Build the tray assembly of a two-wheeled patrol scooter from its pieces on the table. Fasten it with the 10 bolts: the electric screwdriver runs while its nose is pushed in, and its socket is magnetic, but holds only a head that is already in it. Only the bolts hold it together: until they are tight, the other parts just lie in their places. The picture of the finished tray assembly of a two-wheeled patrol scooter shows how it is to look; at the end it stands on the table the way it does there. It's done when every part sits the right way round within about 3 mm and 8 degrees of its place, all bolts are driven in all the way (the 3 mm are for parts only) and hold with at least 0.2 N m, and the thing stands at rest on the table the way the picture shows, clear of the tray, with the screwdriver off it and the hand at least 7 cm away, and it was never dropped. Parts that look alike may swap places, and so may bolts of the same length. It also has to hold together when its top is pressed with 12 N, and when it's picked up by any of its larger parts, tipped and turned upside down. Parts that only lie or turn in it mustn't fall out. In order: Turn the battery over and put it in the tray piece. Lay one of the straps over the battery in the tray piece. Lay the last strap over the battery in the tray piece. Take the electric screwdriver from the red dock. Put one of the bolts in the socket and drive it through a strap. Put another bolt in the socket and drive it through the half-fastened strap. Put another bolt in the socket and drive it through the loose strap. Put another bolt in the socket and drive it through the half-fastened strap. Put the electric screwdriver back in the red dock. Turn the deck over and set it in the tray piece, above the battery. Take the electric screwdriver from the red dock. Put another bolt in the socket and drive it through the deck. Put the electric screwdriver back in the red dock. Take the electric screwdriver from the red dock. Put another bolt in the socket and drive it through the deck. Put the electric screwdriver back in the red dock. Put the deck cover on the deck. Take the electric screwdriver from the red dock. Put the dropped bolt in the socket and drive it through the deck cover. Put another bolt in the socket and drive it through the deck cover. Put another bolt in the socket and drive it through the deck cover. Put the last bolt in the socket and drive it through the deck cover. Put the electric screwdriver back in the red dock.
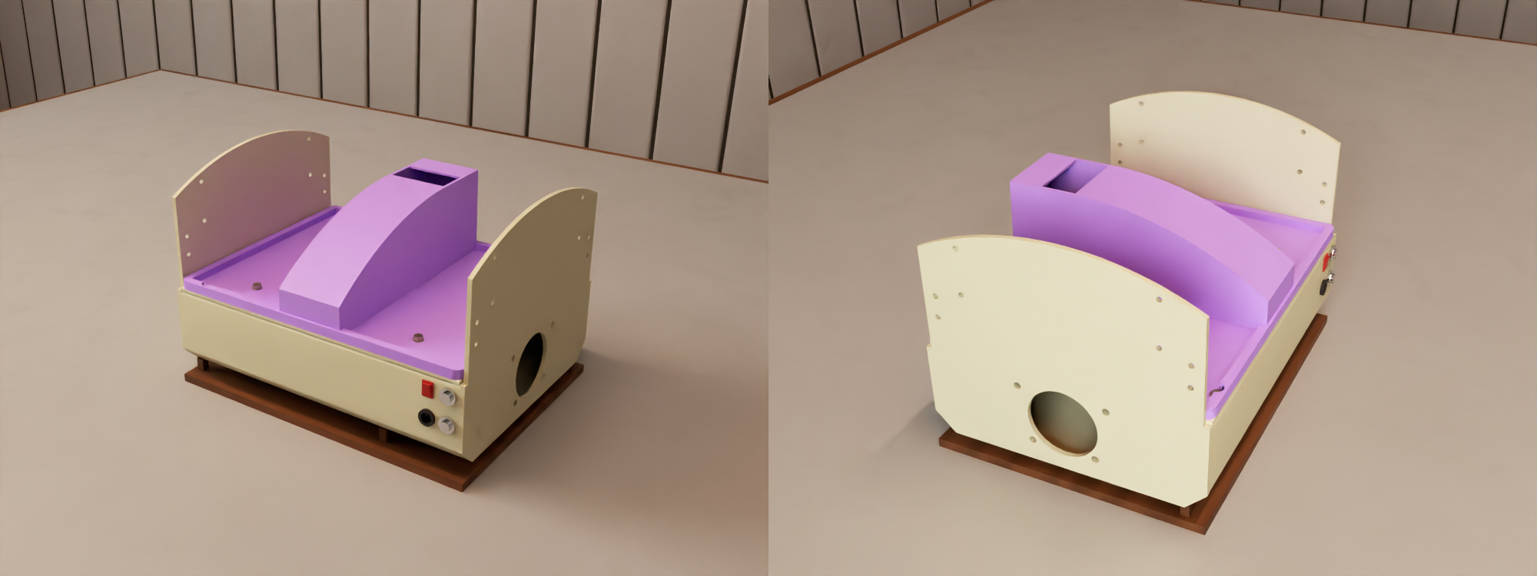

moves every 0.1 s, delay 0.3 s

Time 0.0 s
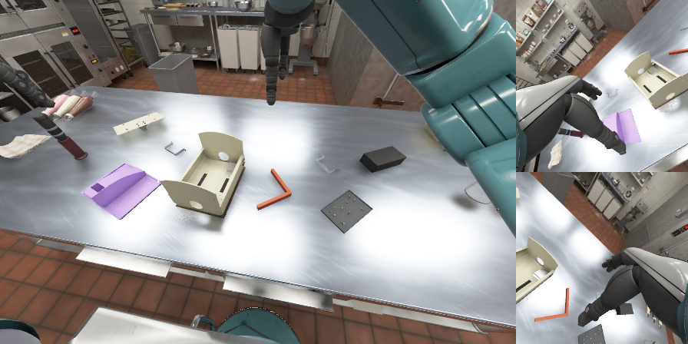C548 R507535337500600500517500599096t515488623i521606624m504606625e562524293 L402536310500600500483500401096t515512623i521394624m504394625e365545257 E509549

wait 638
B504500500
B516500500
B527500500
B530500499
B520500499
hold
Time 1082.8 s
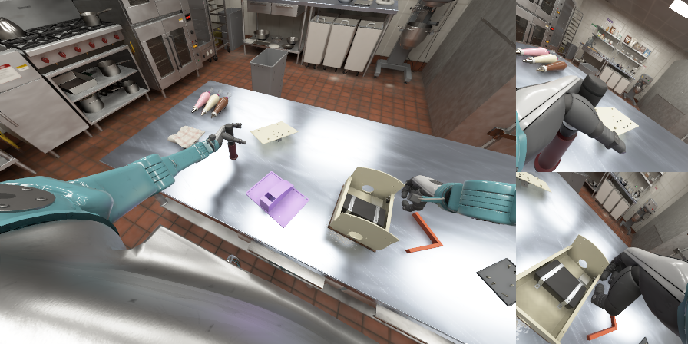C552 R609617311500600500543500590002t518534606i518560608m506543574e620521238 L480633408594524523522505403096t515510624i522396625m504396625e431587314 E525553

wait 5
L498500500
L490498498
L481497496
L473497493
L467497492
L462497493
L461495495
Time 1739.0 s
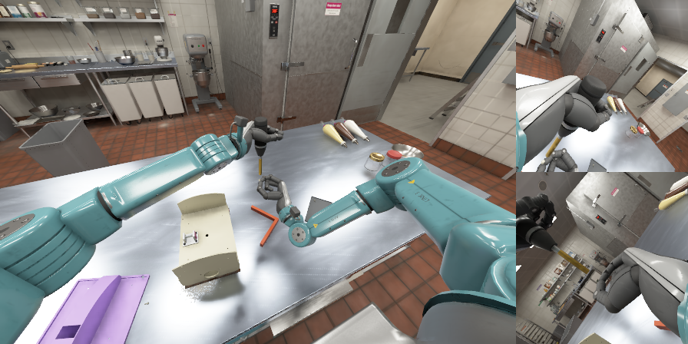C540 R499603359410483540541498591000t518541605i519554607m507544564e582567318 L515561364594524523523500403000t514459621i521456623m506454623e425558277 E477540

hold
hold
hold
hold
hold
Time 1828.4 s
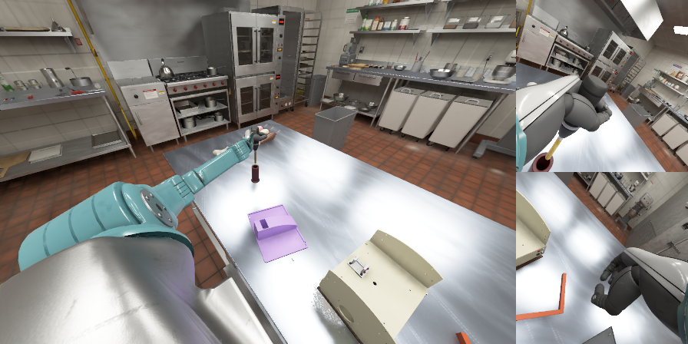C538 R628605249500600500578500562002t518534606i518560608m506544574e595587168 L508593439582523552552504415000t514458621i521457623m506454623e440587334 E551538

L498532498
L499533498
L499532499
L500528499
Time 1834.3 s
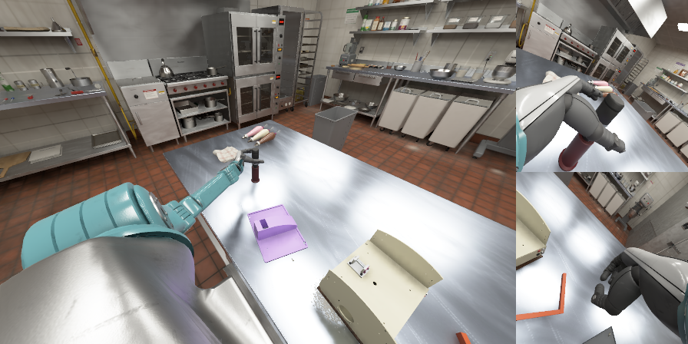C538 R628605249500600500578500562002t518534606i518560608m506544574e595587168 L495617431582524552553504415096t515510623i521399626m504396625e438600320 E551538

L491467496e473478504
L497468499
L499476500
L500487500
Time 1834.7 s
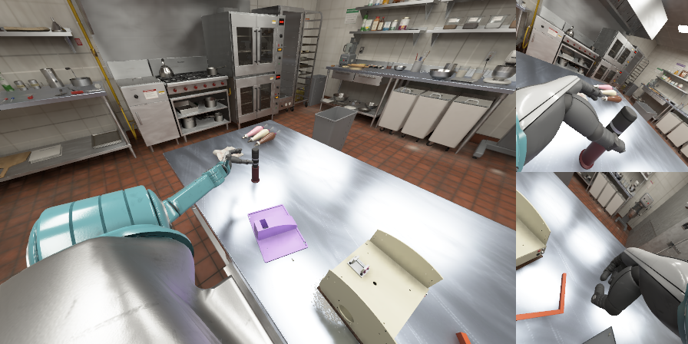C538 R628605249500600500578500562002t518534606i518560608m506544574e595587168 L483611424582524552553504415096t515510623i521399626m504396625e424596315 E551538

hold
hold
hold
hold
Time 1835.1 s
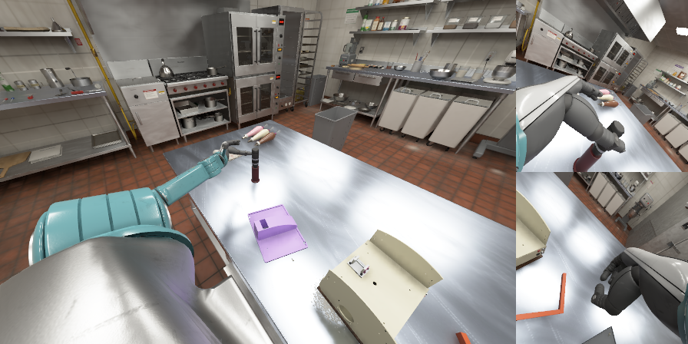C538 R628605249500600500578500562002t518534606i518560608m506544574e595587168 L483601424582524552553504415096t515510623i521398626m504396625e418589317 E551538

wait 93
Lt500496501i500499500m500502500
L501493497498501503500t500491501i500505500m500508500
L503486492495502508500i500510500m500513500
L511486478492502513500t500494500i500510499m500506500e475456513
L520492462490503517500t500495500i500503499m500505500
L524501454489503519500i500501500
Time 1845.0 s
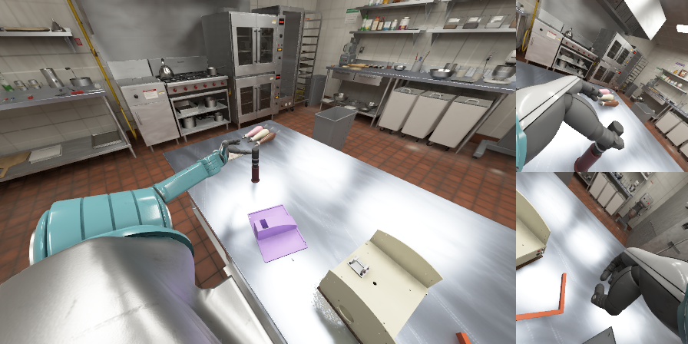C538 R628605249500600500578500562002t518534606i518560608m506544574e595587168 L483599423582528551552504414087t515504624i521402626m504401625e416587318 E551538

L524509454489504520500e495468513
L523517456489504520500
L523522458489504520500i500501500e512468526
L520521464491503518500
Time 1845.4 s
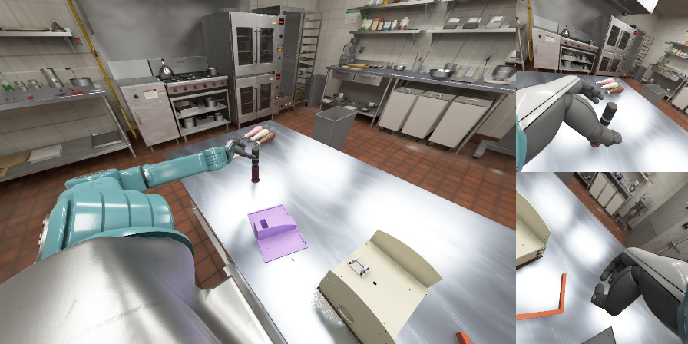C538 R628605249500600500578500562002t518534606i518560608m506544574e595587169 L490598407573554542548504412075t515498624i521408625m504408625e408571322 E551538

L516518470492502515500e525456531
L512515475493502513500e536438534
L512518475493502515500e553432535
Re500500500 L518524470492502518500
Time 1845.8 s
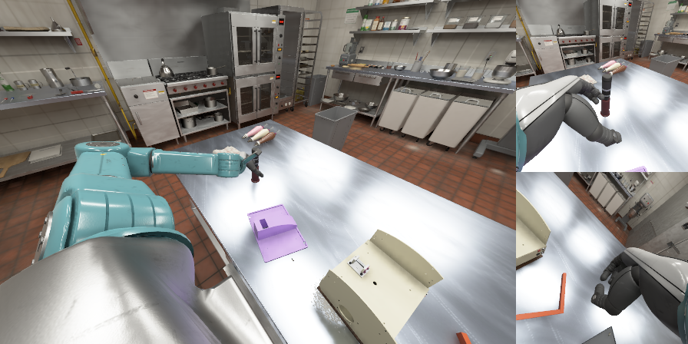C538 R628604249500600500578500562002t518534606i518560608m506544574e595587168 L498607389557577530542504410074t515498624i521409625m504409625e412557332 E551538

L524528463491503519500e577468524
Re498497499 L525528458490504519500
L521528459489504521500e572496508
L523524460490504520500
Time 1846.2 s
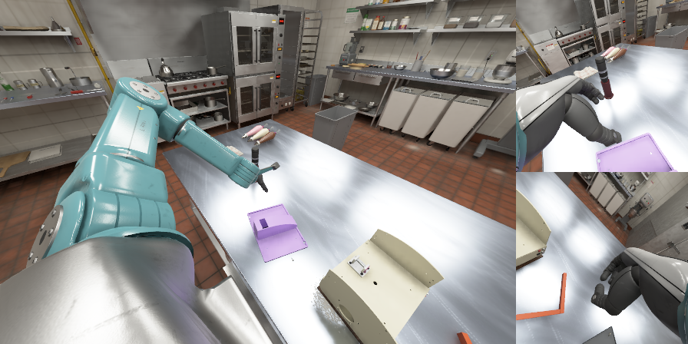C538 R627604249500600500578500562002t518534606i518560608m506544574e595587168 L504616377538590520539504408074t515498624i521409625m504409625e434531346 E551538

L519524464491503518500
L517516474493502513500
L510511484495501508500
L504505493
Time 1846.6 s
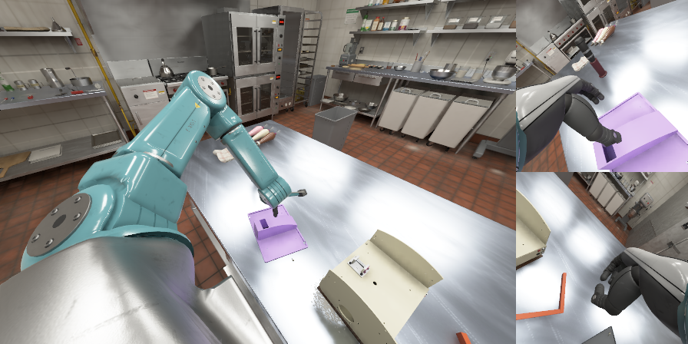C538 R628605249500600500578500562002t518534606i518560608m506544574e595587169 L512628359510599505534502406074t515498624i521409625m504409625e467529350 E551538

hold
hold
hold
hold
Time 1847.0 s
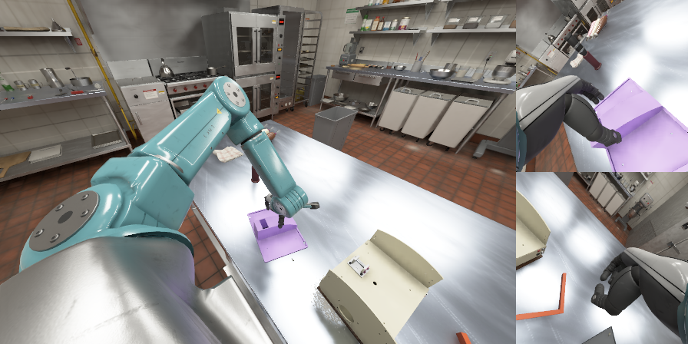C538 R628604249500600500578500562002t518534606i518560608m506544574e595587169 L515632352500600500532500405074t515498624i521409625m504409625e480531348 E551538

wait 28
L500503500e507498498
Re500499500 L500511500e518496494
L500514501e522497492
L500508501
hold
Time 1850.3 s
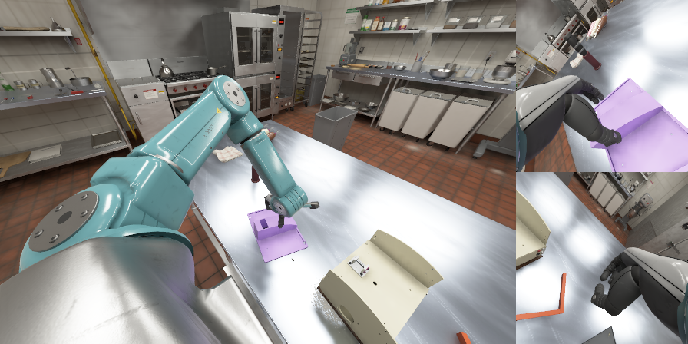C538 R627604248500600500578500562002t518534606i518560608m506544574e595587169 L515632352501600500532500405074t515498624i521409625m504409625e481530348 E551538

hold
hold
L500500500
hold
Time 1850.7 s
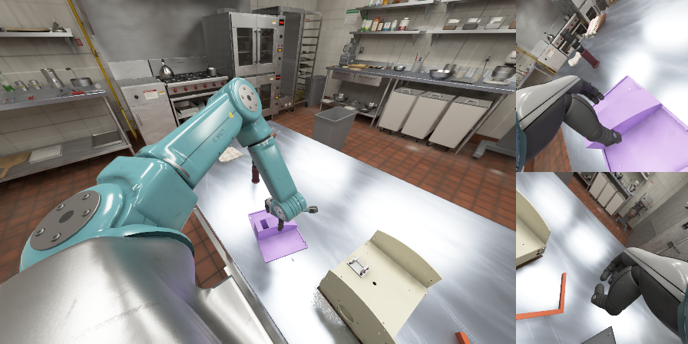C538 R628606249500600500578500562002t518534606i518560608m506544574e595587169 L516638353501600500532500405074t515498624i521409625m504409625e487531346 E551538

hold
hold
hold
hold
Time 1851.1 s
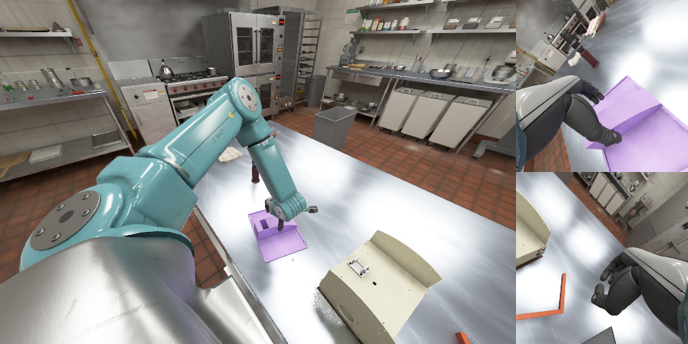C538 R628605249500600500578500562002t518534606i518560608m506544574e595587168 L516638353501600500532500405074t515498624i521409625m504409625e486531346 E551538

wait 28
L500495500
L500485499e489493503
Re501502501 L500473499e476492506
L499462500e469488506
Re498497499 L500455500
L499455498
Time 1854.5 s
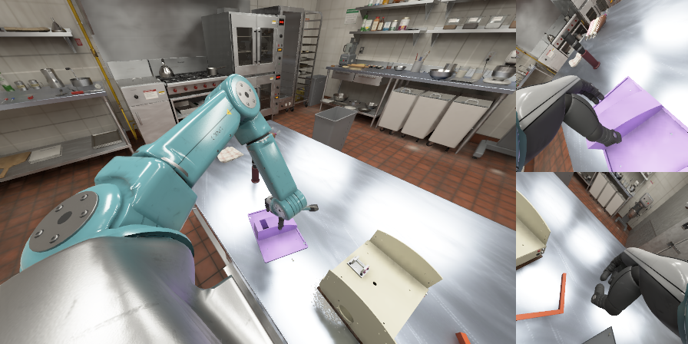C538 R628604249500600500578500562002t518534606i518560608m506544574e595587169 L515634353501600500532500405074t515498624i521409625m504409625e484528347 E551538

L501454499
L502450502
L500451501
L500452501
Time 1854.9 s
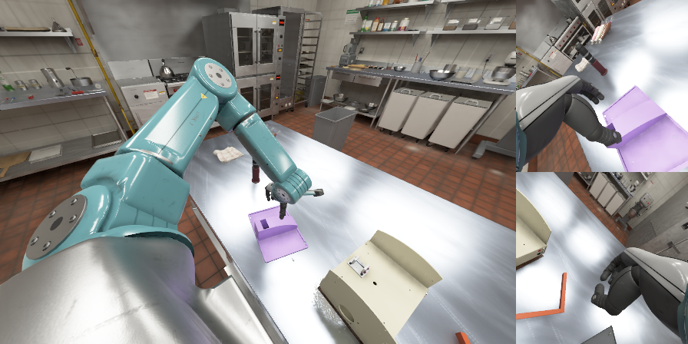C538 R628605249500600500578500562002t518534606i518560608m506544574e595587169 L516617352501600500532500405074t515498624i521409625m504409625e473521348 E551538

L501459501
L500469500
L499481499
L499492500
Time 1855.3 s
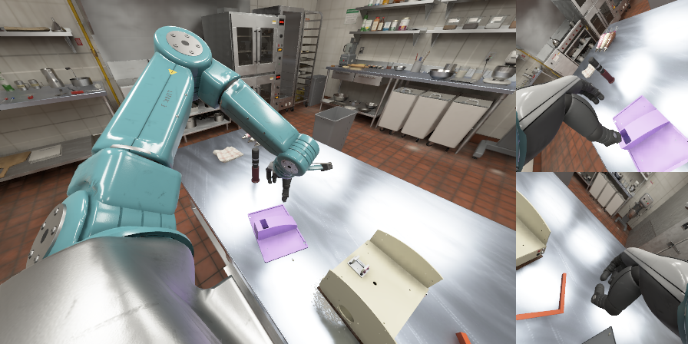C538 R628605249500600500578500562002t518534606i518560608m506544574e595587169 L516595353501600500532499405074t515498624i521409625m504409625e463510345 E551538

hold
hold
hold
hold
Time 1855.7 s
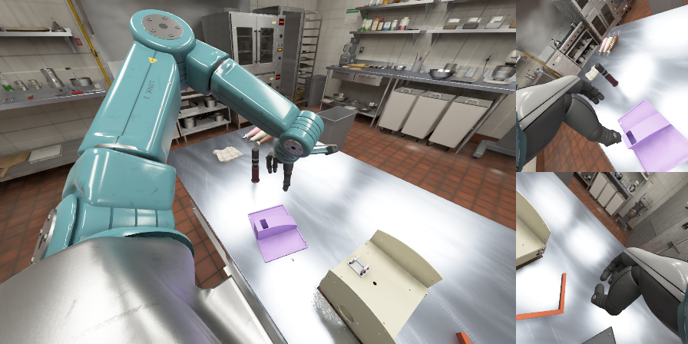C538 R628605249500600500578500562002t518534606i518560608m506544574e595587169 L516586353501600500532499405074t515498624i521409625m504409625e459506343 E551538

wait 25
L499499501
L496498503500499500500
L493496506501498500500
L490495509502496500500e490497498
L486494511502495499500
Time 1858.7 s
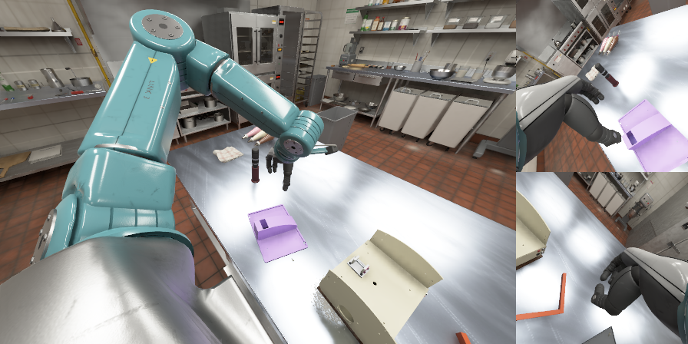C538 R628605249500600500578500562002t518534606i518560608m506544574e595587169 L515586353501600500532500405074t515498624i521409625m504409625e459506343 E551538

L483492513501494499500e482497496
L480492515501493499500
L477492515501492499500e478498495
L474493514501491498500e476499494
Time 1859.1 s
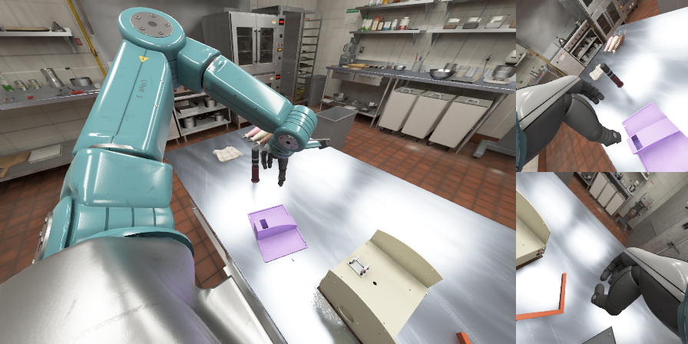C538 R628605249500600500578500562002t518534606i518560608m506544574e595587169 L511584357501600502537501407074t515498624i521409625m504409625e454506342 E551538

L472493513501490498500
L471495512500490498500e472505494
L471499511498490497500e472507493
L472501508497490496500
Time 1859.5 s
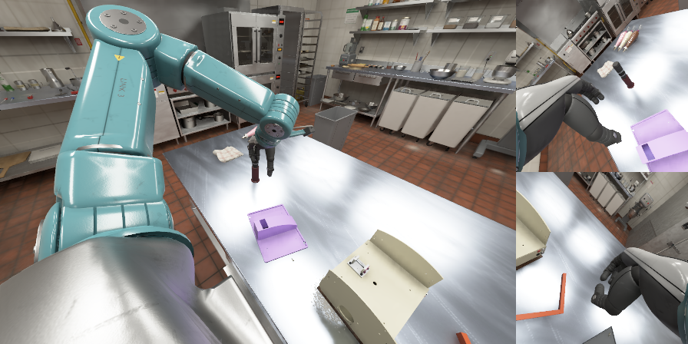C538 R628605249500600500578500562002t518534606i518560608m506544574e595587168 L503581362503600503546501411074t515498624i521409625m504409625e444505340 E551538

L473504505497491496500e471515495
L475508502496492496500
L479512499494492495500
L485515496493493495500
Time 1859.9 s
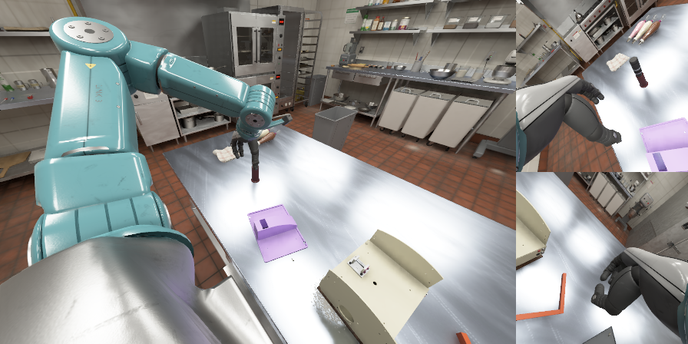C538 R628604249500600500578500562002t518534606i518560608m506544574e595587169 L489579367508600501560496420074t515498624i521409625m504409625e431510338 E551538

L491517493492496495500e483526498
L498519490492498494500e486532500
L504520487492500494500e491534503
L511519486491502494500e497533505
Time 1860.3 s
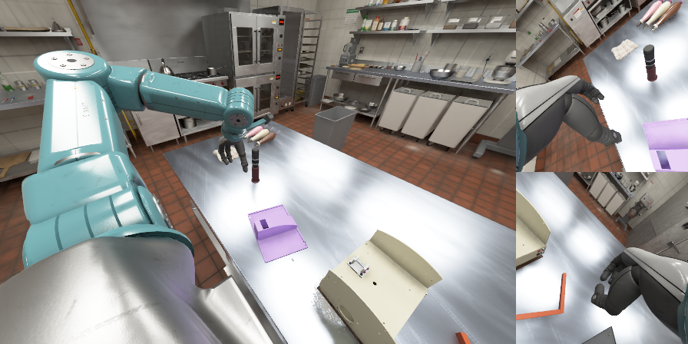C538 R628605249500600500578500562002t518534606i518560608m506544574e595587168 L481584367516598494568484428074t515498624i521409625m504409625e421519336 E551538

L517518484491504494500e503533507
L523517482492506495500
L528513482493508496500
L529510481494510496500e518525511
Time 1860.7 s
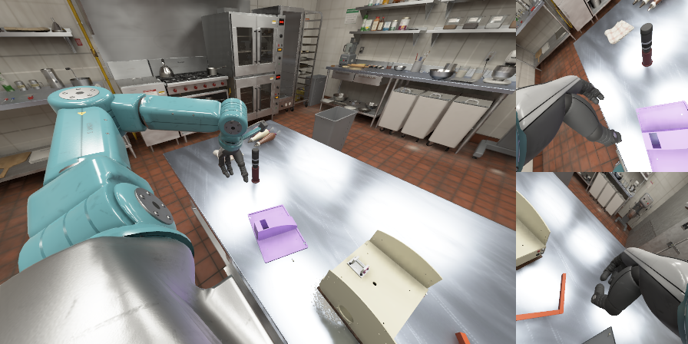C538 R628605249500600500578500562002t518534606i518560608m506544574e595587169 L483593362525595482566469432074t515498624i521409625m504409625e417533337 E551538

L531506481495511496500e521519512
L531502482497512498500e524513513
L529500486500511500500e526509513
L523498491503508502500e525502511
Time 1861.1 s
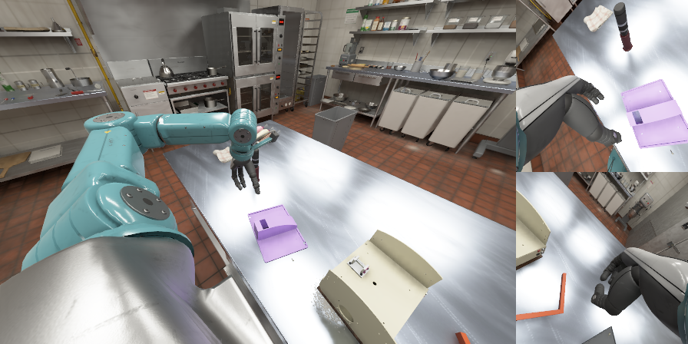C538 R628605249500600500578500562002t518534606i518560608m506544574e595587168 L494599353528590468556457429074t515498624i521409625m504409625e422546341 E551538

L518497495505507503500e524499509
L516496497506507504500e523495509
L515495499507506505500e523492508
L513492501509506505500e522490507
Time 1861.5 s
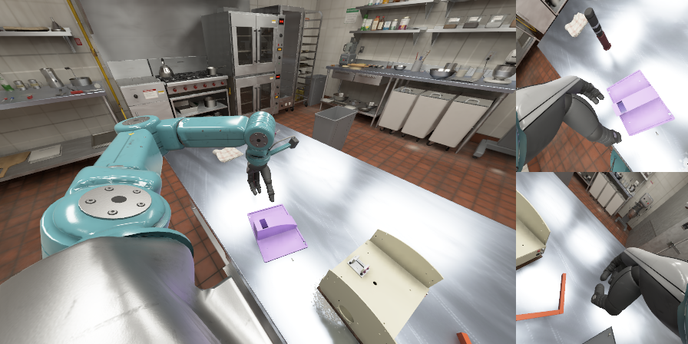C538 R628604249500600500578500562002t518534606i518560608m506544574e595587169 L505598346523590464544457421074t515498624i521409625m504409625e432549346 E551538

L511490502509505504500e520487506
L509490503509504504500e518487505
L508489505509504504500e516486503
L506489505509504504500e515485502
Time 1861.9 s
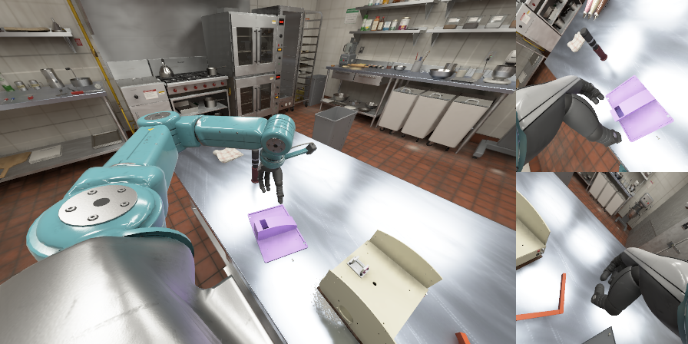C538 R628605249500600500578500562002t518534606i518560608m506544574e595587168 L511597346514595472539469413074t515498624i521409625m504409625e443546349 E551538

Re499498499 L505490505509503504500e513485501
L504490505508502504500
L503490505507502503500e509487500
L502492504506501502500
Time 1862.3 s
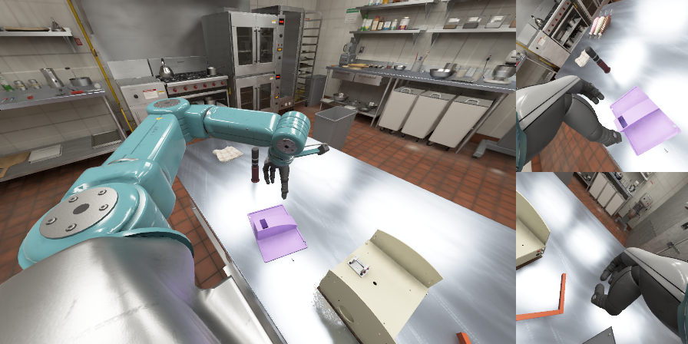C538 R628604249500600500578500562002t518534606i518560608m506544574e595587169 L514591348507599485535483408074t515498624i521409625m504409625e450539351 E551538

L502492504505501502500e506490500
Re500499500 L501494503504501502500
L500496502503500501500
L500498501
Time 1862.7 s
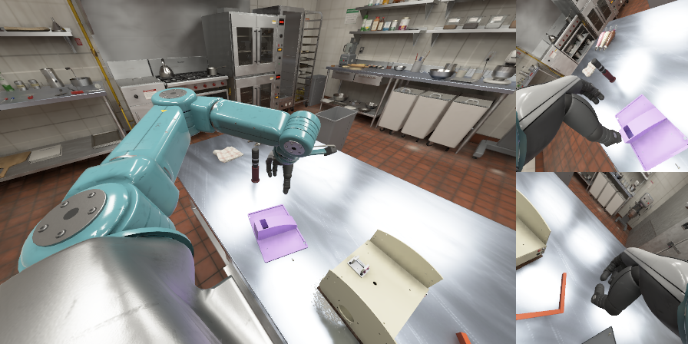C538 R628605249500600500578500562002t518534606i518560608m506544574e595587169 L516587351502600495533495406074t515498624i521409625m504409625e454535351 E551538

hold
hold
hold
L499499500
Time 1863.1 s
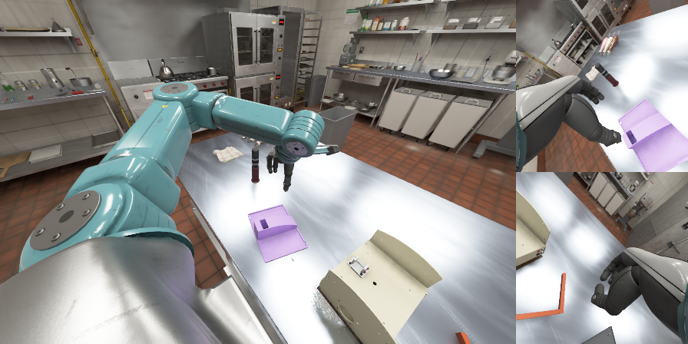C538 R628605249500600500578500562002t518534606i518560608m506544574e595587169 L516586352500600500532500405074t515498624i521409625m504409625e455532351 E551538

hold
hold
hold
hold
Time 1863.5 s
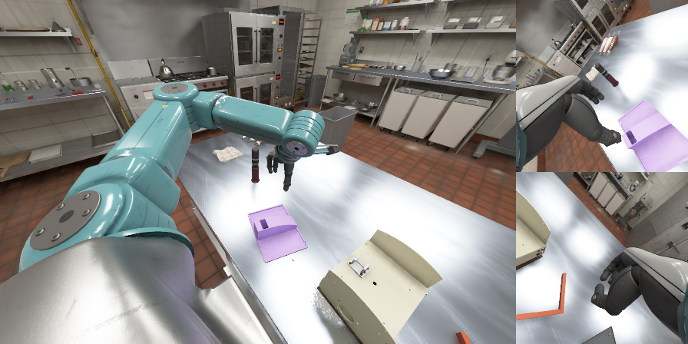C538 R628605249500600500578500562002t518534606i518560608m506544574e595587168 L516586352500600500532500405074t515498624i521409625m504409625e455532351 E551538

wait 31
L500504500
L499515499e502499500
L498529499
L499543500
L500552500e509518502
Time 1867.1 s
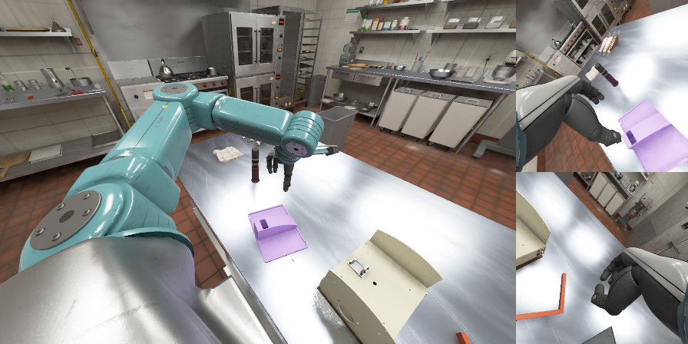C538 R628605249500600500578500562002t518534606i518560608m506544574e595587168 L516587352500600500532500405074t515498624i521409625m504409625e455533351 E551538

L501555500
L501554500501501500500
L501553502
L501548503500500500500
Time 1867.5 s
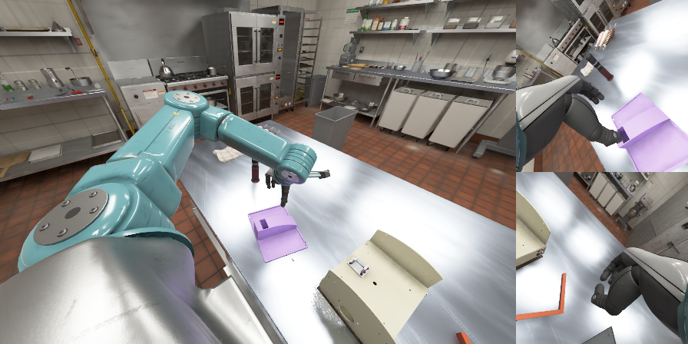C538 R628605249500600500578500562002t518534606i518560608m506544574e595587168 L515606352500600500532500405074t515498624i521409625m504409625e457537351 E551538

L500537501
L499525499
L500512499
L500503500
